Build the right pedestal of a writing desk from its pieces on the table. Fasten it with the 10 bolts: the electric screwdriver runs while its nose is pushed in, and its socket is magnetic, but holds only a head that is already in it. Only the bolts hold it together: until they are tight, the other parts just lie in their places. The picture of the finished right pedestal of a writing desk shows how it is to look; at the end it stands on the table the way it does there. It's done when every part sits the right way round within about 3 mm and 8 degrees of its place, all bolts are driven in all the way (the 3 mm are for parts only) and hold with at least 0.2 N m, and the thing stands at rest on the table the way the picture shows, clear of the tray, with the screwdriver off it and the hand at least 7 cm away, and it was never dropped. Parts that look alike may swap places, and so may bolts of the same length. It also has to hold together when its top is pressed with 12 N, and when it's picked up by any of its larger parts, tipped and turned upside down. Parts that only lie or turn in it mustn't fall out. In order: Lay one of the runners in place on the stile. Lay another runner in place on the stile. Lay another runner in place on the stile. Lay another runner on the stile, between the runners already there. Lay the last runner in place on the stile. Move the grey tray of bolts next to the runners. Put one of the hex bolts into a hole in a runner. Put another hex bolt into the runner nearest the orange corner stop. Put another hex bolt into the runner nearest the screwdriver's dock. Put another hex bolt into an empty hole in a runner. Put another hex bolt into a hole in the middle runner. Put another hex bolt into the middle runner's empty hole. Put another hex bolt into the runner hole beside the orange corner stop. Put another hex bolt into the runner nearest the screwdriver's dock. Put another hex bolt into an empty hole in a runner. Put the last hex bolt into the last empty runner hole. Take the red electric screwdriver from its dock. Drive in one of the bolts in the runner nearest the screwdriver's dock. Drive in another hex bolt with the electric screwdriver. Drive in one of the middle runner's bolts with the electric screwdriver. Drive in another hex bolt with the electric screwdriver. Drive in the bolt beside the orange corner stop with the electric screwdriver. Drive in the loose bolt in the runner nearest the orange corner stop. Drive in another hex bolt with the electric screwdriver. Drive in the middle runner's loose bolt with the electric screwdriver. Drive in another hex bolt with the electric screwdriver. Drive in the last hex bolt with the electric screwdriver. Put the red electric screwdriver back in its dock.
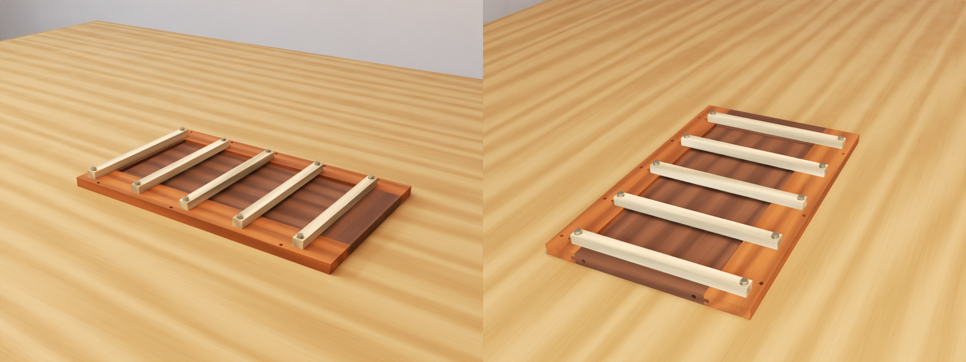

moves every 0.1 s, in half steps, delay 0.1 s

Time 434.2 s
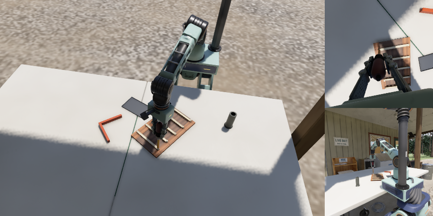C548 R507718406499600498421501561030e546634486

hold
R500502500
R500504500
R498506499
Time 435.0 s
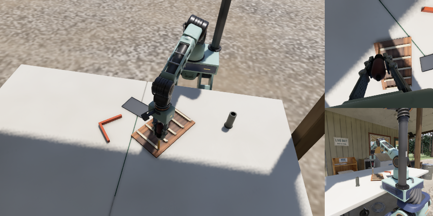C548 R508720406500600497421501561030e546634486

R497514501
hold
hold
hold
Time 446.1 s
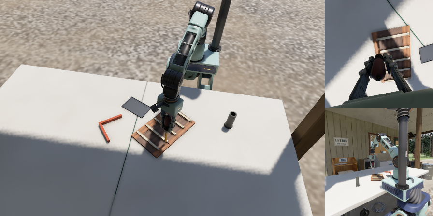C548 R516718415499600498421501562030e552622494

hold
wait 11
R502500501
R505500504
R508500507
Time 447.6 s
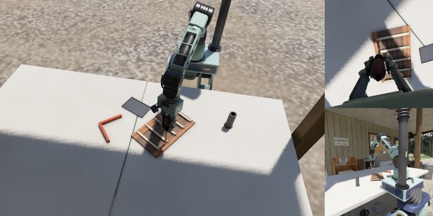C548 R517718415499600498421501562030e552622494

R510500508
R509500505
R505500504
R501500503
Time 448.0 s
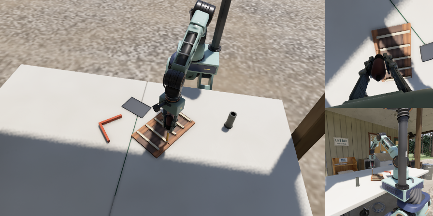C548 R519719417499600497421501562030e553621495

R499504502
R499504502
R499506502
R500506500
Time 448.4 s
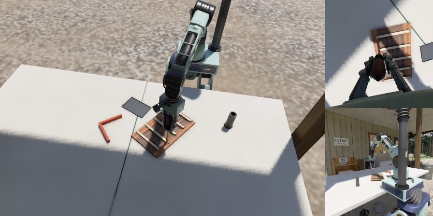C548 R519719417499600497421501562030e553621495

R500508500
R500508500
R500510500
R500510500
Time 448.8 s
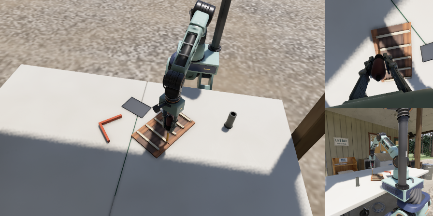C548 R519720417500600498421501562030e553621495

R500512500
hold
R500512500
hold
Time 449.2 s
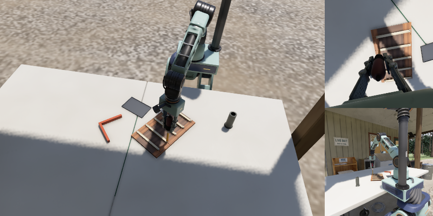C548 R519721417500600497421501562030e553621495

hold
hold
hold
hold
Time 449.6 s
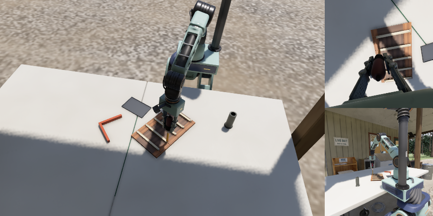C548 R519721417499600497421501562030e553622495

hold
hold
hold
hold
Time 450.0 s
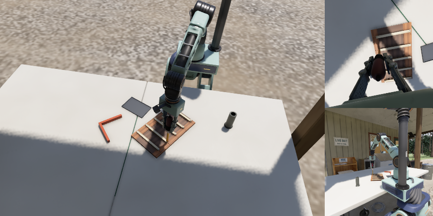C548 R519721417499600497421501562030e553622495

hold
hold
R500510500
hold
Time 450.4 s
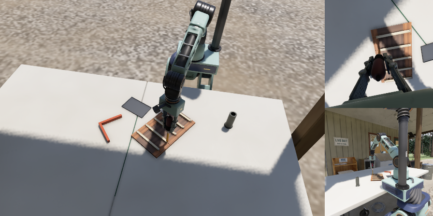C548 R519721417499600497421501562030e553622495

R500512500
hold
hold
hold
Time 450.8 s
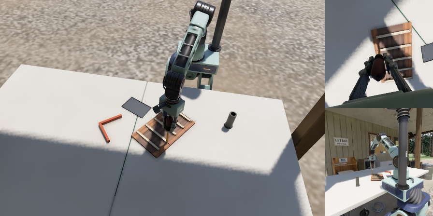C548 R519721417499600497421501562030e553622495

hold
hold
hold
R500510500
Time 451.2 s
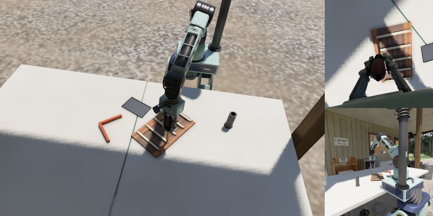C548 R519721417499600497421501562030e553622495

hold
hold
hold
R501510498
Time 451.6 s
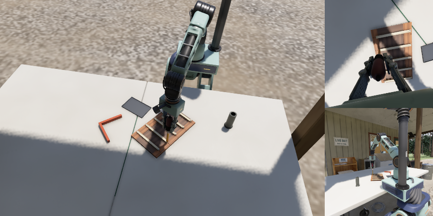C548 R519721417499600497421501562030e553622495

R500510500
hold
R500510500
R500510500
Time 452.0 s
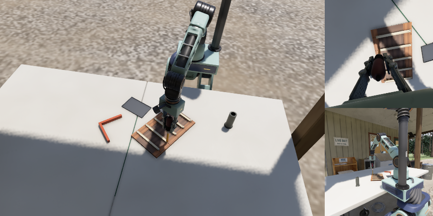C548 R519721417499600497421501562030e553622495

hold
R502512501
hold
hold
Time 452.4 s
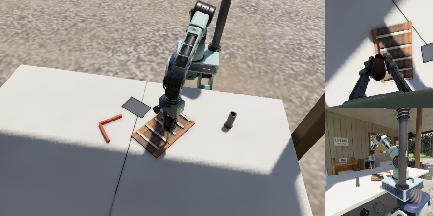C548 R519722417499600497421501562030e553622495

hold
hold
R500512500
hold
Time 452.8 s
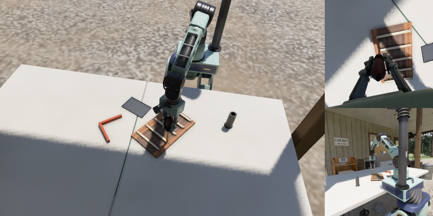C548 R519722417499600497421501562030e553622495

hold
hold
hold
hold
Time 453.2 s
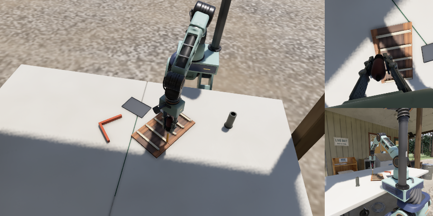C548 R519722417499600497421501562030e553622495

hold
hold
hold
hold
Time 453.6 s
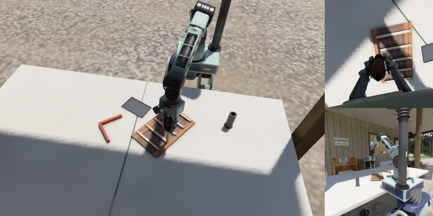C548 R519722417499600497421501562030e553622495

R502510501
hold
hold
hold
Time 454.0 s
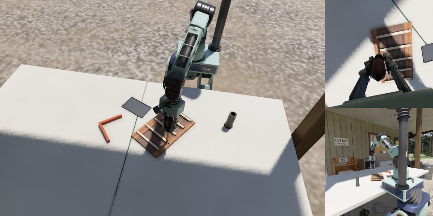C548 R519722417499600497421501561030e553622495

hold
hold
hold
hold
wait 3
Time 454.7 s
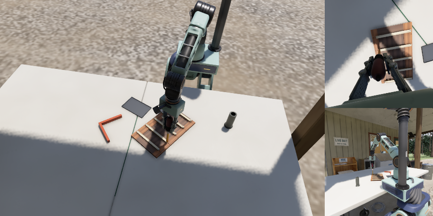C548 R519722417499600497421501562030e553622495

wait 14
R502508501
R502504501
R502500501
R502498501
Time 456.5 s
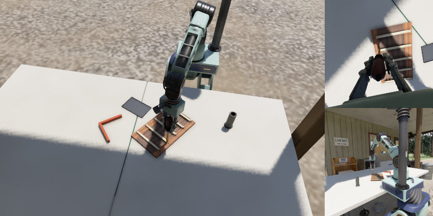C548 R519722417499600497421501562030e553621495

R503500497503500503500
R509500493506500507500
R515500489510498513500
R518500486511500515500
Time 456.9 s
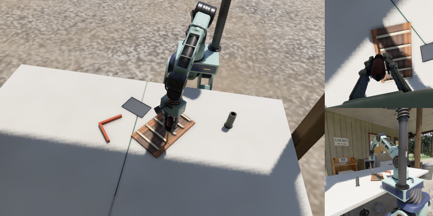C548 R520721416496600500421497561030e554622494

R521502485514500518500
R522504483516500519500
R524506482516500519500
R524506482516498519500
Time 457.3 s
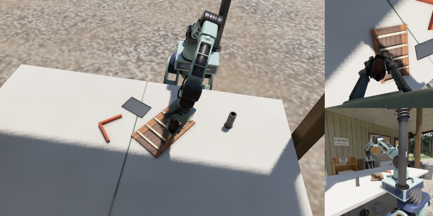C548 R524722413483598511423480560030e562630487

R522508481516498519500
R520508482514500518500
R515508484511500515500
R513506488508500512500
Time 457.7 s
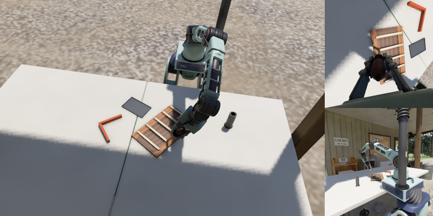C548 R529723409468592523427461556030e568644478

R507502494503500508500
R503496497
R503488499499498502500
R502484501
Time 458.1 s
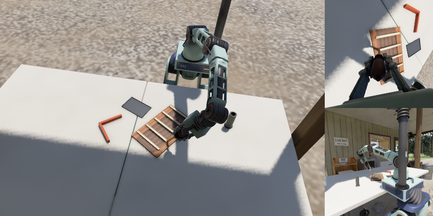C548 R531724407463589527430454554030e569651475

R502480507499500497500
R501478515495502492500
R497480525489500485500
R496482533484500481500
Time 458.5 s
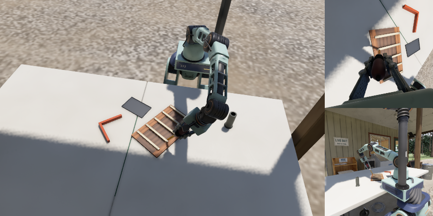C548 R531720409464590525428457555030e570646478

R494484538483500478500
R496486539483500476500
R496488539483502476500
R494488538481502478500
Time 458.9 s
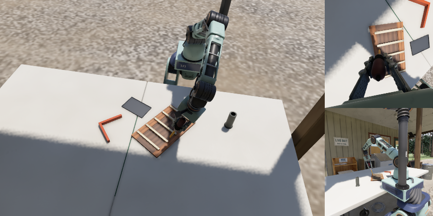C548 R530717416479597513423475559030e566627490

R494492536483500478500e479448554
R495496535486500482500
R494502526491502486500
R495504518495500492500
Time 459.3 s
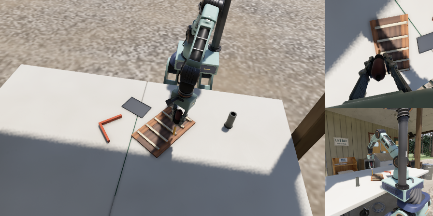C548 R529716424495600500421496561030e561615502

R499506508498500495500
R501504503
hold
hold
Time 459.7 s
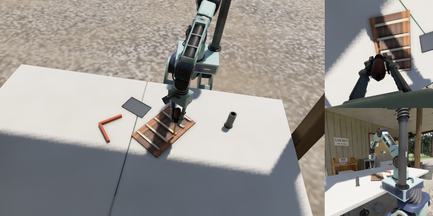C548 R528718427499600497421501561030e559613504

hold
hold
hold
hold
hold
R500500500
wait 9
R502498505
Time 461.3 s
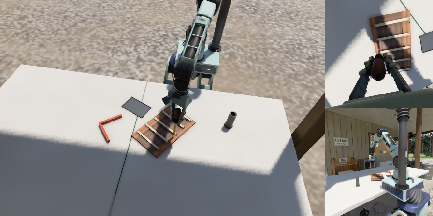C548 R528718427499600497421501561030e559613504

R507500509
R511500511
R511500511
R508502507
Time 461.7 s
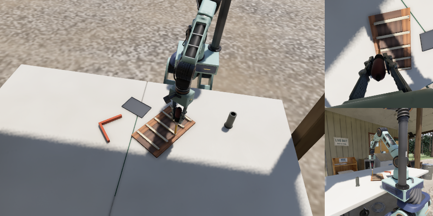C548 R530718429499600497421501561030e560612505

R503502503
hold
R499502502
R500504500
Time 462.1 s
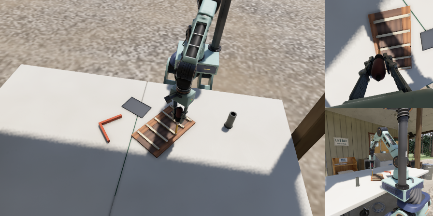C548 R530719429499600497421501561030e560612506

R500506500
R500510500
R499514502
R499514502
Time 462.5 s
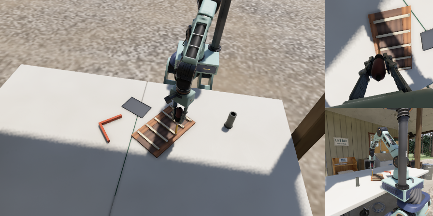C548 R530720429499600497421501561030e560612505

R499512502
R500510500
R500510500
R500512500
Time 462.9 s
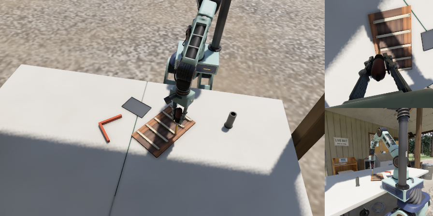C548 R530721429499600497421501561030e560612505

hold
R500510500
hold
hold
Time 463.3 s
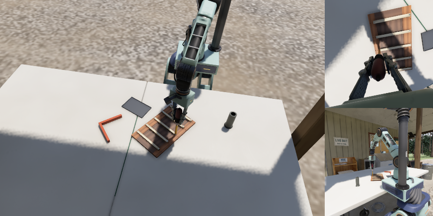C548 R530721429499600497421501561030e560612505

hold
hold
hold
hold
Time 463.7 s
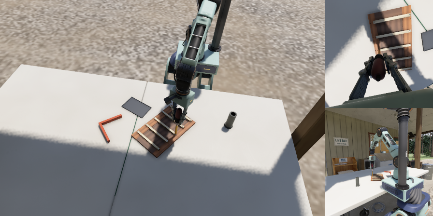C548 R530721429499600497421501561030e560612505

hold
hold
hold
R500510500
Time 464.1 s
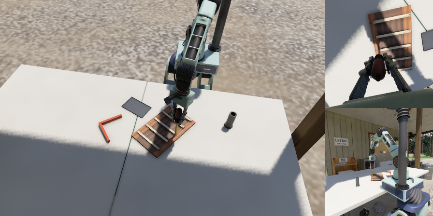C548 R530721429499600497421501561030e560612505

hold
R500512500
hold
hold
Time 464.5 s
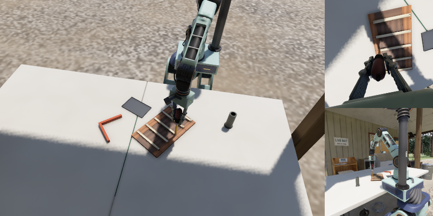C548 R530721429499600497421501561030e560612505

hold
R502510501
hold
R500510500
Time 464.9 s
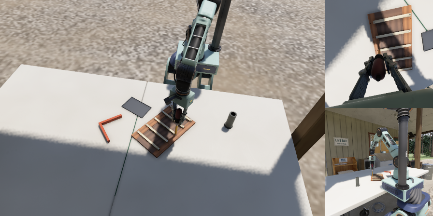C548 R530721429499600497421501561030e560612505

hold
hold
hold
R500510500
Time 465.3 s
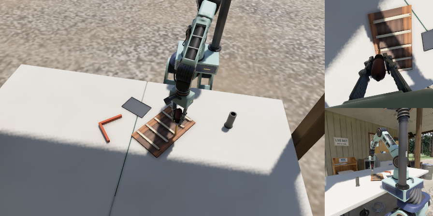C548 R530721429499600497421501561030e560613504

hold
hold
R499510502
hold
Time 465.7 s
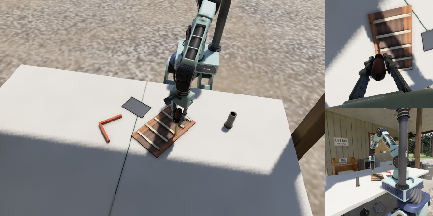C548 R530722429499600497421501561030e560613504

hold
R500512500
hold
hold
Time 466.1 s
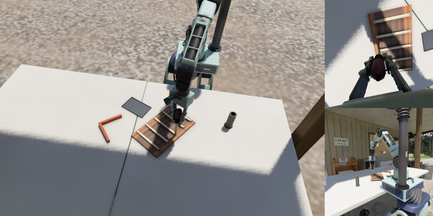C548 R530722429500600497421501561030e560612505

hold
hold
hold
hold
